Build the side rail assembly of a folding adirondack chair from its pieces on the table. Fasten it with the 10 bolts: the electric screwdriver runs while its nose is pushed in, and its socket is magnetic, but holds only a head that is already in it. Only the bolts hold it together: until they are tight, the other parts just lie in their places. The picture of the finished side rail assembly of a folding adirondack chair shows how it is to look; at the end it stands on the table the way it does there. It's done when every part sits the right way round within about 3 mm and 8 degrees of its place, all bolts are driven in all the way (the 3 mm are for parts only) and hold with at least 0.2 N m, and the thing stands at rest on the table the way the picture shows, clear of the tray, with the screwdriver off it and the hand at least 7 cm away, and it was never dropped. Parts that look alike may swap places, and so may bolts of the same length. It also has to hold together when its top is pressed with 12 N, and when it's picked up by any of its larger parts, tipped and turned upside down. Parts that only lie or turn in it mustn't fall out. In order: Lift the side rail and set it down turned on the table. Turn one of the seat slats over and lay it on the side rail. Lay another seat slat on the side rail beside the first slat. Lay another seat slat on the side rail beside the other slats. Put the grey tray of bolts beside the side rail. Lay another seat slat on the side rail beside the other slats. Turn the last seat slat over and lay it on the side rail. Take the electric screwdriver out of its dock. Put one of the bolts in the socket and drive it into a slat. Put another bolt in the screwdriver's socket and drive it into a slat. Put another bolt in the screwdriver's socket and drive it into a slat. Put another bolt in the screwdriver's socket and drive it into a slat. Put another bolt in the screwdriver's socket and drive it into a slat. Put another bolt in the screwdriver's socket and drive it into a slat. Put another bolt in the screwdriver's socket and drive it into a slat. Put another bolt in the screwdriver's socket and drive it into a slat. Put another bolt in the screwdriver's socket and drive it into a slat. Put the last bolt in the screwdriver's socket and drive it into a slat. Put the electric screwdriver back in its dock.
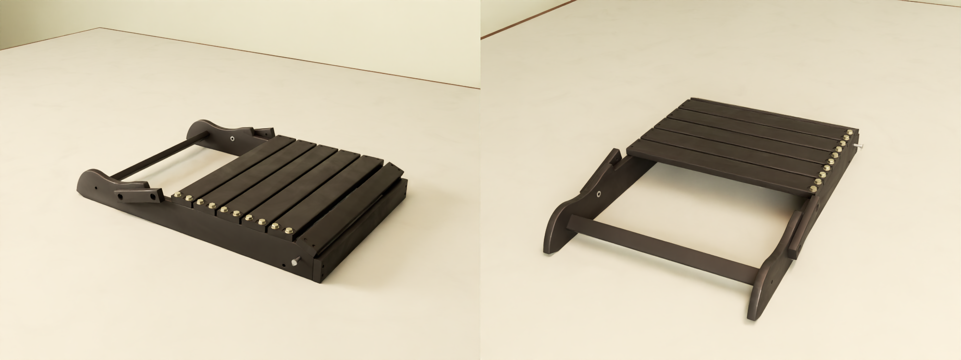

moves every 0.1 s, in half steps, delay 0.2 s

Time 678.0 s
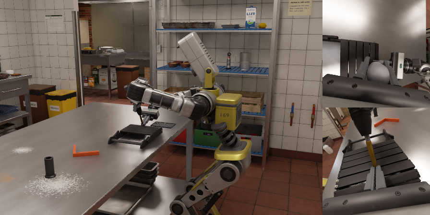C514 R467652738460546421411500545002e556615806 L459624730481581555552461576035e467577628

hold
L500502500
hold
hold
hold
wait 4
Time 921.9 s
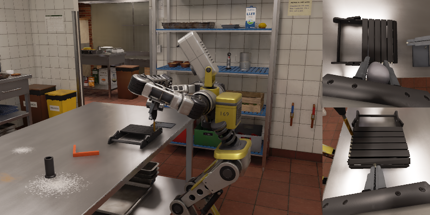C514 R476646747468564430406487531002e562611808 L483625713464590523555501583035e469570636

R448500413471516495500e449524475
R449504417486508499500
R456512428
R465518439
R477520454500502500500
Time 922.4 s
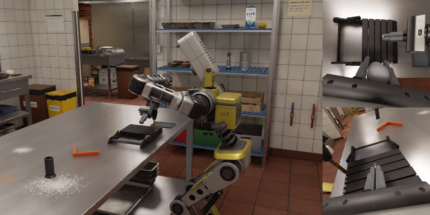C514 R463647726461547421410500544002e549618801 L483625713464590523555501583035e469570636

R487518469
R494516483
R497510490
R498506496
R500502498
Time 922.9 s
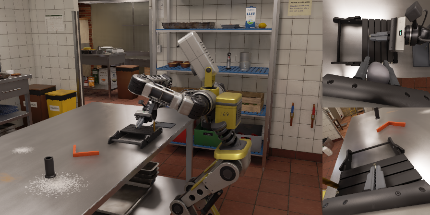C514 R459651718460547421411500545002e543620797 L483625713464590523555501583035e469570636

hold
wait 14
L500506500
L500508500
L500510500
hold
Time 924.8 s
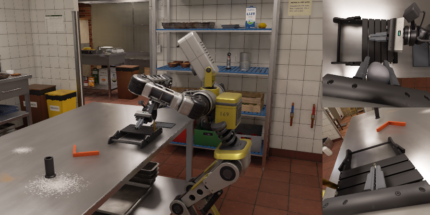C514 R459651718460547421411500545002e543620797 L483626713464590523555501583035e469570636

L500508500
hold
hold
hold
Le494514503
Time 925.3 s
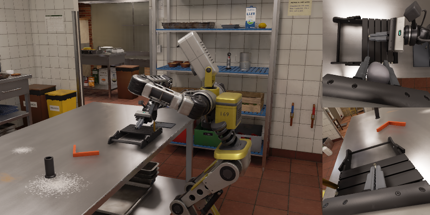C514 R459651718460547421411500545002e543620797 L483626713464590523555501583035e469571636

L498510500
hold
hold
L500508500
R500504502 L500510500
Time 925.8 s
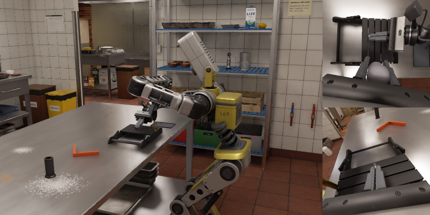C514 R459651718460547421411500545002e543620797 L483626713464590523555501583035e468572637

R500506502 L500512500
R498506502
R498506502
L498512500
R500504502
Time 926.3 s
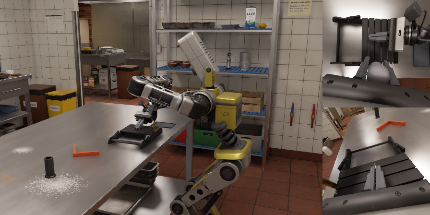C514 R459652718460547421411500545002e543621797 L483627713464590523555501583035e468572637

L498512500
R500506502
hold
L498512500
hold
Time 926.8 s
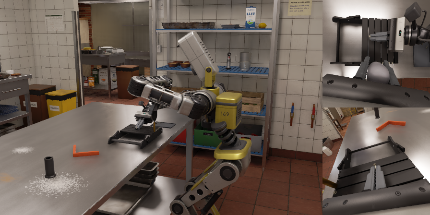C514 R459652718460546421411500545002e544621797 L483627713464590523555501583035e468572637

hold
hold
hold
hold
L500512500
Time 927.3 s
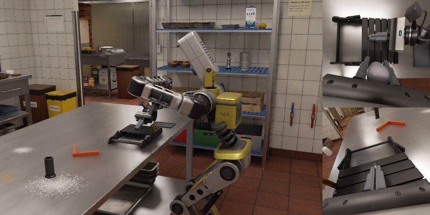C514 R459652718460546421411500545002e544621797 L483627713464590523555501583035e468573637

hold
hold
hold
hold
L498512500
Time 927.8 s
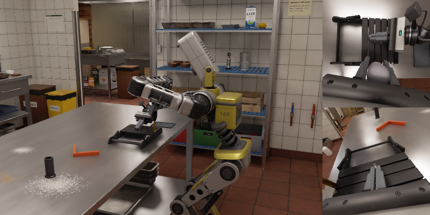C514 R459652718460546421411500545002e544621797 L483627713463590523555501583035e468573637

hold
hold
hold
hold
L498512500
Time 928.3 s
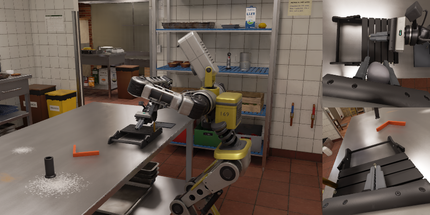C514 R459652718460546421411500545002e544621797 L483627713464590523555501583035e468573637

hold
hold
hold
L500512500
hold
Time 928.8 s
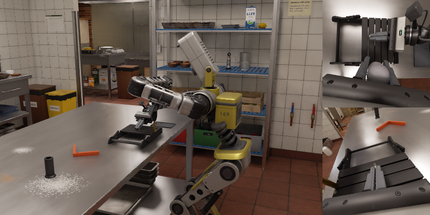C514 R459652718460546421411500545002e544621797 L483627713464590523555501583035e468573637

hold
L498512500
hold
L500514502
hold
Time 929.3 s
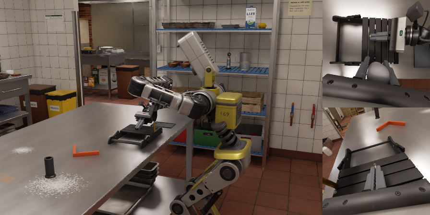C514 R459652718460546421411500545002e544621797 L483628713464590523555501583035e468573637

L498512500
L498512500
hold
hold
hold
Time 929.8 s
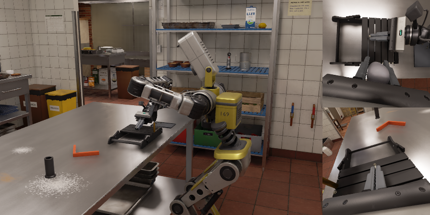C514 R459652718460546421411500545002e544621797 L483628713464590523555501583035e468573637

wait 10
L498510500
L498506500
L500502500
L500496500
L500488500
L496480500
L490470499504500498500
L481470496508500497500
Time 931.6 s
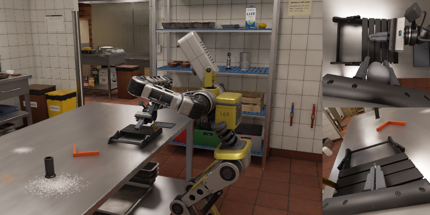C514 R459652718460546421411500545002e544621797 L483626713464590523555501583035e468572636

L467472493510500495500
L455478491513500493500
L443486490519500490500
L434492489521500490500
L430496489521500490500
